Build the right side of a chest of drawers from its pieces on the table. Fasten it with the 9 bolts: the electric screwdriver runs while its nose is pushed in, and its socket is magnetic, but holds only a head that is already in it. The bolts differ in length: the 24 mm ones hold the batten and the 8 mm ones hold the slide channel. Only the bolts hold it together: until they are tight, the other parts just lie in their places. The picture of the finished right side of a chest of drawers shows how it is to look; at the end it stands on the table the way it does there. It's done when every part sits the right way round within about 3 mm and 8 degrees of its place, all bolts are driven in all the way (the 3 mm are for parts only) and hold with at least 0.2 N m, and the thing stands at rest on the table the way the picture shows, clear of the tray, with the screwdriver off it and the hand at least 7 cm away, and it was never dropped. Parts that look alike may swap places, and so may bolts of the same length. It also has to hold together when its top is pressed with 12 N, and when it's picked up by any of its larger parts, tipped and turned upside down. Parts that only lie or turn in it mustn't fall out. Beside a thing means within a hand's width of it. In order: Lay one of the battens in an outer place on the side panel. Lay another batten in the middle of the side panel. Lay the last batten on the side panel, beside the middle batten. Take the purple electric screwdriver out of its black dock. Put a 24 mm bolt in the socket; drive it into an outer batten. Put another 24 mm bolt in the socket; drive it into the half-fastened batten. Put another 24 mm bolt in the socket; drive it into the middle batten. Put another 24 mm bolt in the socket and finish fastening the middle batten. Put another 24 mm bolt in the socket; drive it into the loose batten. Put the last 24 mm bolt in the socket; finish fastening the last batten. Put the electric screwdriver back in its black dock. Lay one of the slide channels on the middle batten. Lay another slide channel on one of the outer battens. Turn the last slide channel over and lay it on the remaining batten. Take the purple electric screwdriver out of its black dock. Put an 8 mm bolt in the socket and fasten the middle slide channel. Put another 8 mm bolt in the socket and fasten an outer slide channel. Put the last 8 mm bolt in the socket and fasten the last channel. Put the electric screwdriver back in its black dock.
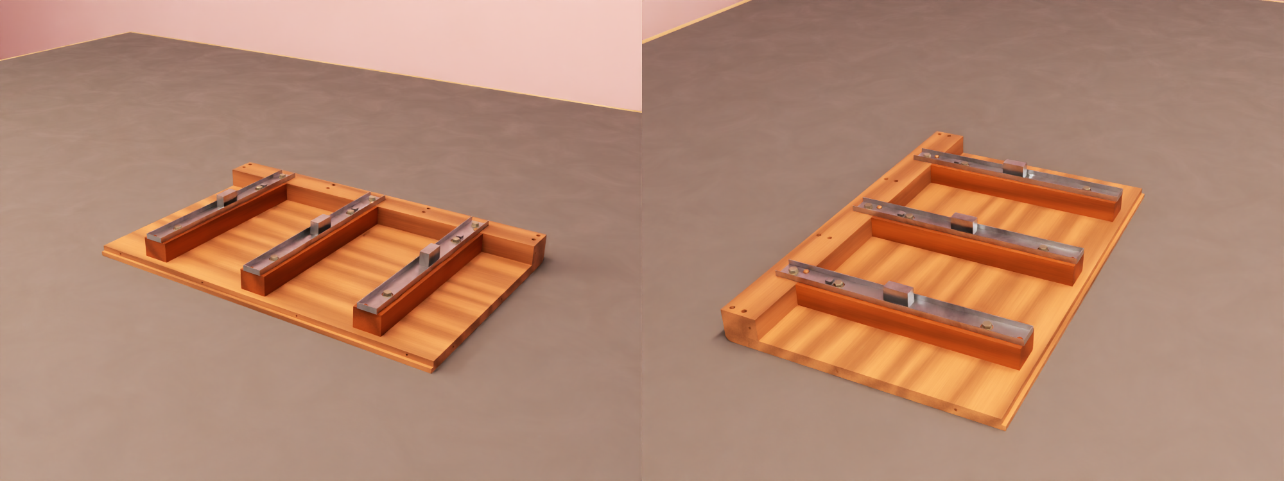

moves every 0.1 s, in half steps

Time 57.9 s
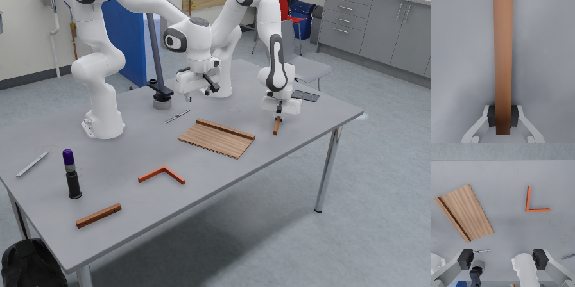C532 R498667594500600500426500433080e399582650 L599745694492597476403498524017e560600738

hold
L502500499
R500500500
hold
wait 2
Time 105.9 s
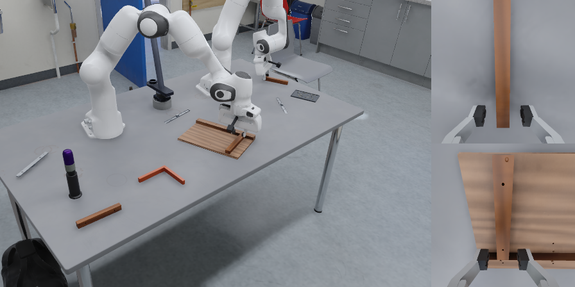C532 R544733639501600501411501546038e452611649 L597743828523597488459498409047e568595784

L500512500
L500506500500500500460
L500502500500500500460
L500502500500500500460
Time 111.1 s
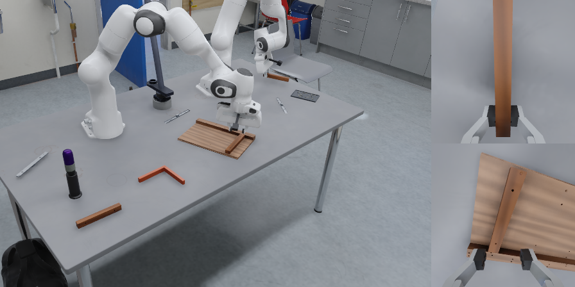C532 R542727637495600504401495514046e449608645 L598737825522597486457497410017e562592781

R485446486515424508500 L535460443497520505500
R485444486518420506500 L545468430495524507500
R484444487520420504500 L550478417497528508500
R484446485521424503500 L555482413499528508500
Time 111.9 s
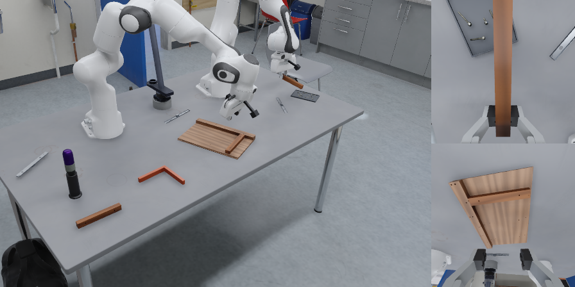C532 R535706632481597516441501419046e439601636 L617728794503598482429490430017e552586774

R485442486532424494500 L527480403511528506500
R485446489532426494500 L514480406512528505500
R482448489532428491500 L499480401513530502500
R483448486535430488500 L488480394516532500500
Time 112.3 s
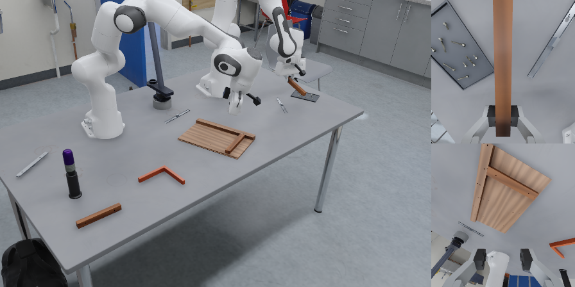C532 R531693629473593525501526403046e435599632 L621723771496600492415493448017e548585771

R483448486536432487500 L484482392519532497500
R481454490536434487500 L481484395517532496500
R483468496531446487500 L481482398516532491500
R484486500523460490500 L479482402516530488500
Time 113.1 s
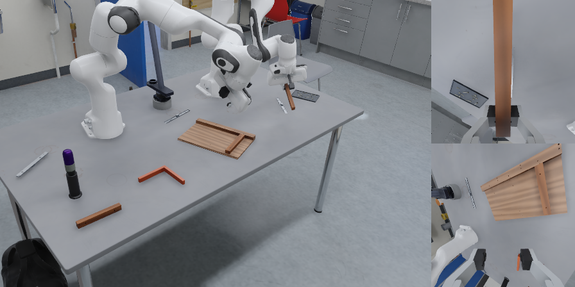C532 R524685627467587536559549436046e432598628 L610716728515597517402517492017e538583768

R498506504 L441482416508534475500
L435482413506536474500
L433484413502538472500
L435484413499540472500
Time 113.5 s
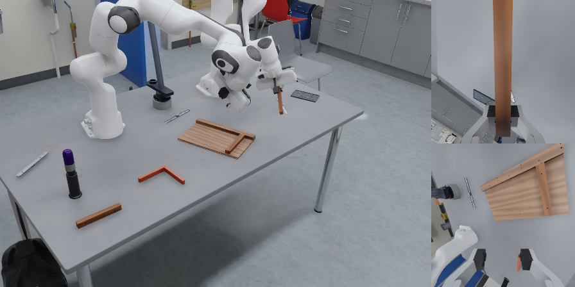C532 R524686627466587536559549435046e432598628 L596712710539591515408536517017e533582768

L437484415495538473500
L437484417492538475500
L434482417488538476500
L430482415483540477500
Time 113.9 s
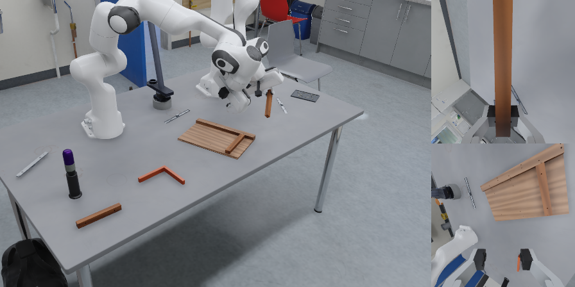C532 R524686627466587536559549435046e432598629 L583708693558582497425554538017e529582766

L421482415479542479500
L418482417479542481500
L421484420477538486500
L423486423475536490500
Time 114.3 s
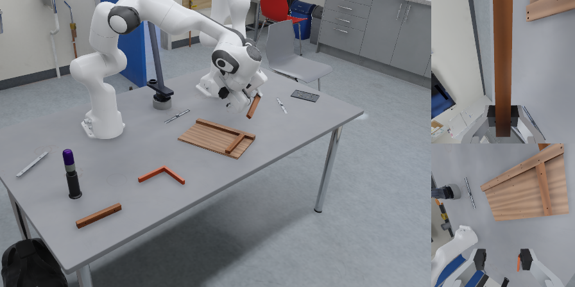C532 R524686627466587536559549435046e432598629 L568705677564571471445569547017e526582763

L421486423474538494500
L419482419472540498500
L421482420471538504500
L427484425473536505500
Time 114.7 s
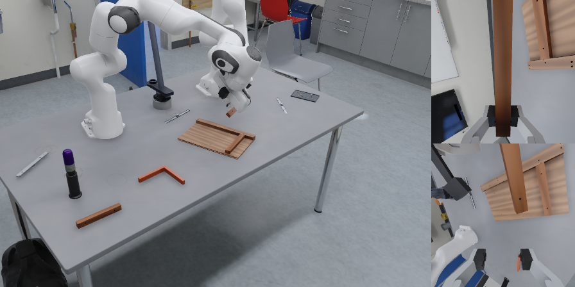C532 R524686627467587536559549435046e432598629 L549701659552559438461581544017e525583758

L439486436477530504500
L451492450483522504500
L467496465488516505500
L479498479493510504500
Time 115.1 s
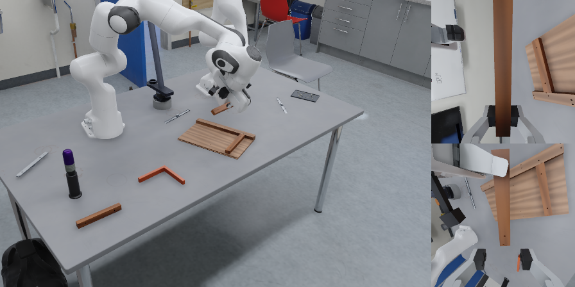C532 R524686627467587536559549435046e432598629 L539699648538551423465585539017e525584753

L489498491
hold
hold
hold
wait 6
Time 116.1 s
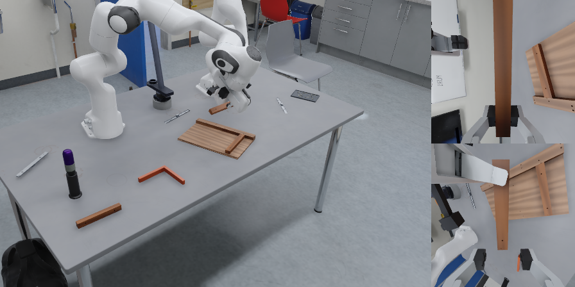C532 R524686627467587536559549435046e432598629 L537699647537550422465585539017e525584753

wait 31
R497506503
R494512505
R492520509503500500500
R489524512
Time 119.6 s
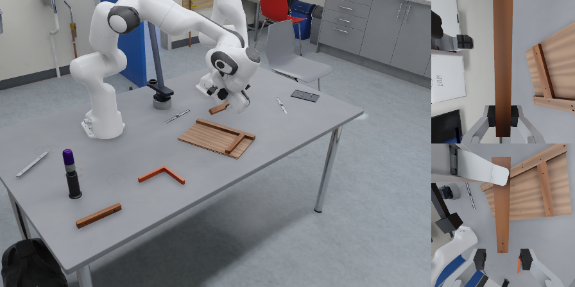C532 R523688629466587536559549436046e432598629 L537699647537550422465585539017e525584753

R488530513503498500500
R489530515
R491528513
R489524512
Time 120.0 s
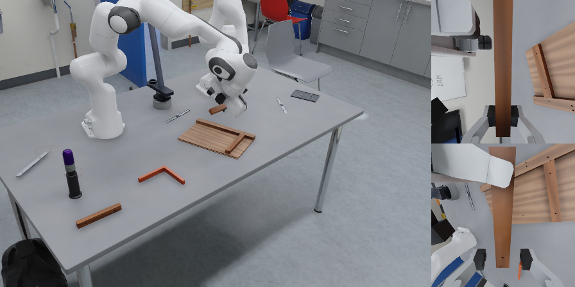C532 R521695631466586537559550437046e432598628 L537699647537550422465585539017e525584753

R492520509
R494516508
R495512507
R495508504500500500460
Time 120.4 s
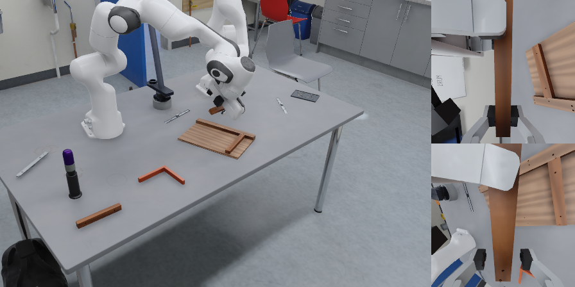C532 R519698633466587537559550437046e432598629 L537699647537550422465585539017e525584753

R497504503500500500460
R500500500500500500460
R500500500500500500470
hold
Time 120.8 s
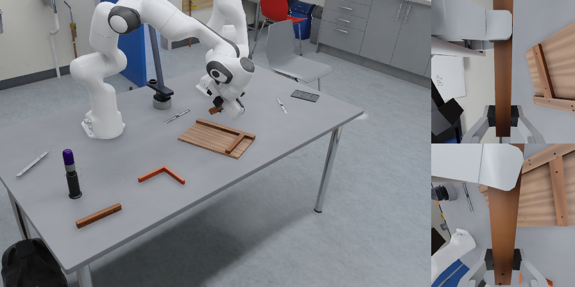C532 R519699633466586537559550437022e432598629 L537699647537550422465585539017e525584753

R500500500
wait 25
L500500500500502500530
hold
hold
hold
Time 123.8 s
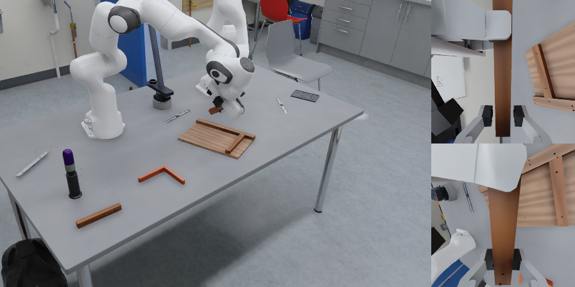C532 R519699633466587537559550437022e432598629 L537699647536550421466585539035e525584753

hold
hold
hold
L497496505
L495492515
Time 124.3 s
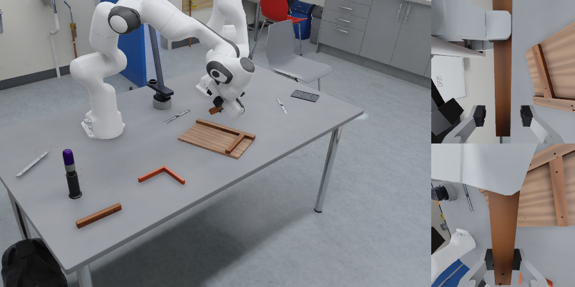C532 R519699633466586537559550437022e432598629 L537699647536550421466585539047e525584753

L494488526500498500500
R500502500499498498500 L499484538500494500500
R498512501495496494500 L506478547504486499500
R494528502487492488500 L520478554508476501500
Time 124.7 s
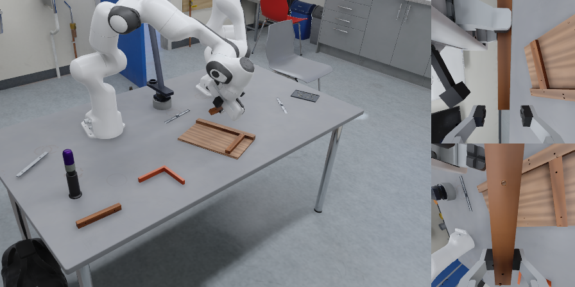C532 R519700633467588535561548437022e432598629 L537695655540551424464585538047e522582762

R491548505477484480500 L536482554511466501500
R490568506471478472500 L550488552515458503500
R488588508467472465500 L566490552521448506500
R484600509470468462500 L577490552523442512500
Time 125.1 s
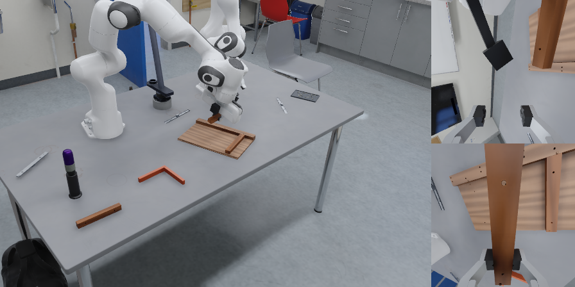C532 R517711634477596517574529439022e431596633 L545693664555558440454581535047e519581772

R482598507476470466500 L580492555523440517500e504500529
R485586507484478472500 L577494555524442524500
R490570506491486481500 L574494555523442533500
R492554507496492490500 L571492552520444541500
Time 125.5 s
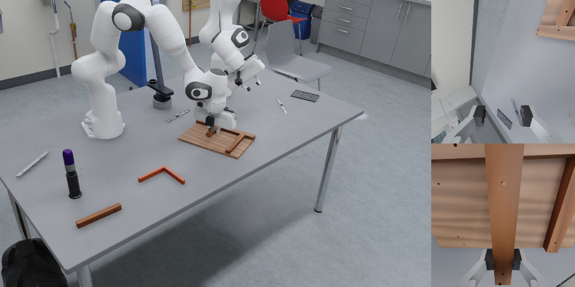C532 R514731636498600499588501453022e435599633 L563691677562577482427564522047e520581777

R497536503499496496500 L567494550512448548500
R500518500 L565494547505452551500
R502506499 L565494547499452557500
L561496543493454556500
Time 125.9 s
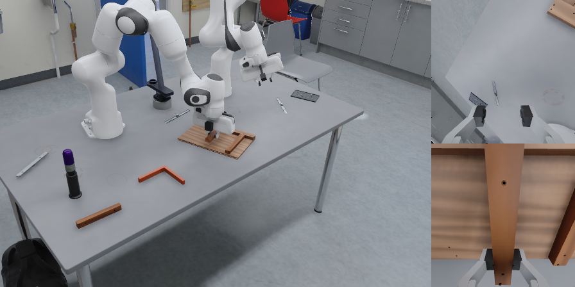C532 R514736636500600499589499454022e438601632 L577690687531595503405531494047e524581780

R500500500 L551508535491462550500
L539518524489472539500
L526524515492482525500
L513522509495488512500
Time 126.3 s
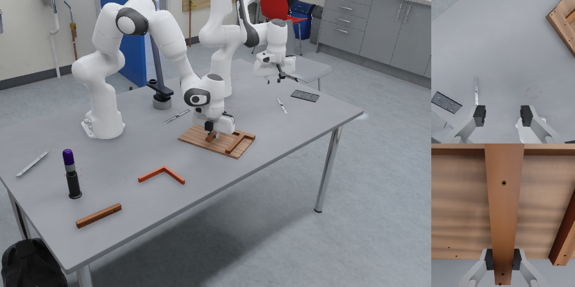C532 R514736636500600499589499454022e438601632 L586693693500600500404500472047e529581779

L504518505
L501512502
hold
L500502500
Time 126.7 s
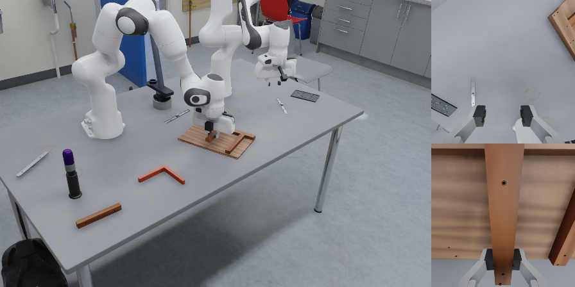C532 R514736636500600499589499454022e438601632 L587695694499600499405498470047e530581777

L500500500500500500500
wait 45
R500502500
R499504498
R500510497
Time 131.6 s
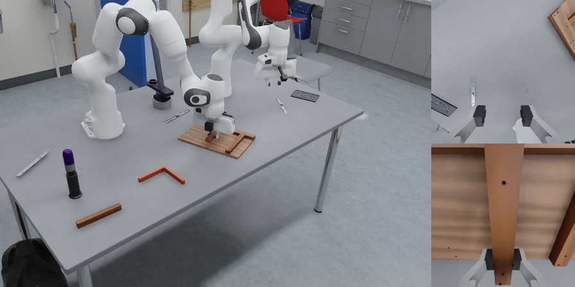C532 R514736636500600499589499454022e438601632 L587695694499600499405498470047e530581777

R500514497
R500518500501498502500
R500518500
R500516500500500500500
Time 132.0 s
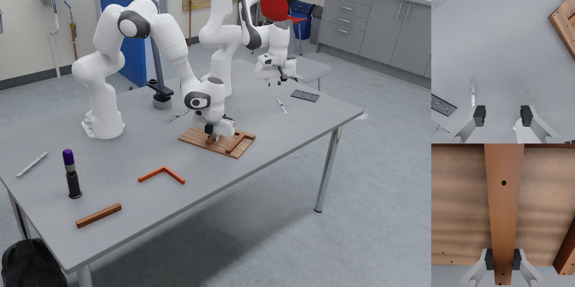C532 R514739636499600499589500455022e440603631 L587695694499600499405498470047e530581777

R501512502
hold
hold
hold
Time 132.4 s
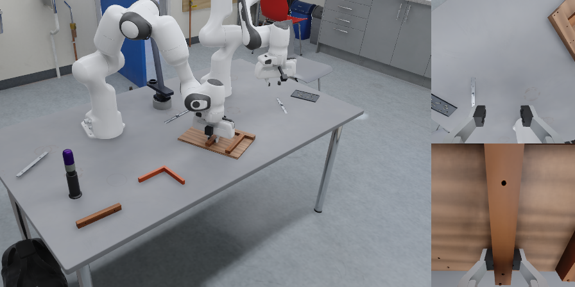C532 R514741636500600499589500455022e441604631 L587695694499600499405498470047e530581777

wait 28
R502502499
hold
R500504500
R500504500
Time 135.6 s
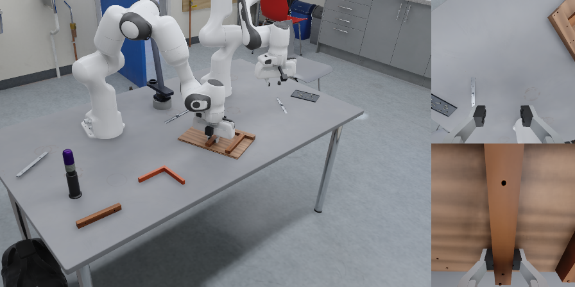C532 R514742636500600499589500455022e442605631 L587695694499600499405498470047e530581777

R500506500
R500506500
R500506500
hold
hold
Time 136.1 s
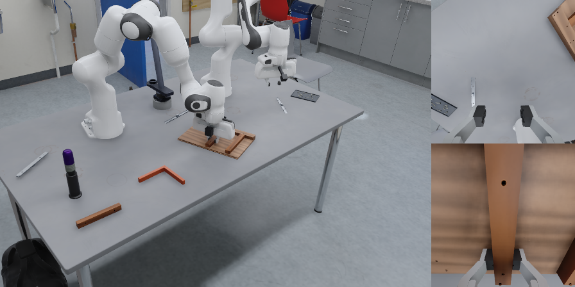C532 R514743636500600499589500455022e442605631 L587695694499600499405498470047e530581777

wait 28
R500500500500500500516
hold
hold
hold
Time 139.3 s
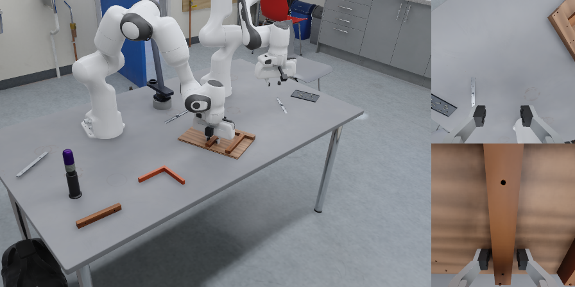C532 R514743636500600499589500455037e442605631 L587695694499600499405498470047e530581777

R500498500
R500490500
R500480500
R500466500
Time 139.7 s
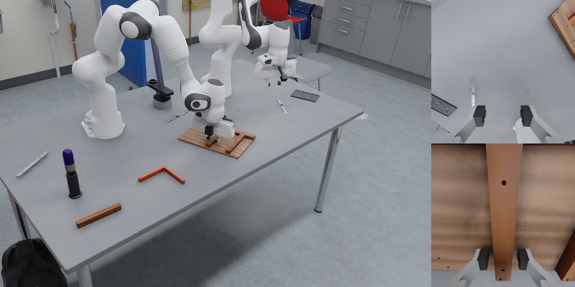C532 R514741636500600499589500455038e441604631 L587695694499600499405498470047e530581777

R499460498
R500464500
R500476500
R500488500
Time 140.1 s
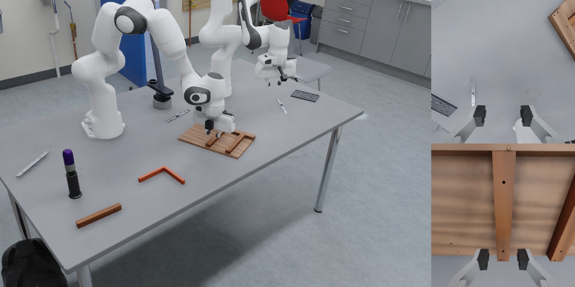C532 R514734636500600499589500455038e436600632 L587695694499600499405498470047e530581777

hold
hold
hold
Re499502490
hold
